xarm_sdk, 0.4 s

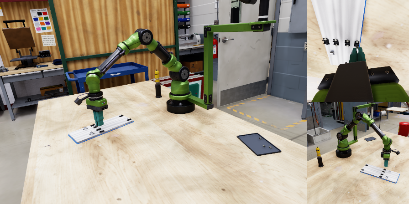R 492 51 61, 3 2 -100, -51 86 0, 5. Camera 621 1013 473, -38 -86 -33, -90 43 -8
arm.set_servo_cartesian([492.1, 50.5, 60.6, 179.8, 2.3, -149.4])
arm.set_gripper_position(48)

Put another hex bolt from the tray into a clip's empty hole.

arm.set_servo_cartesian([526.5, -11.4, 55.8, 179.8, -3.9, -164.7])
arm.set_gripper_position(2)
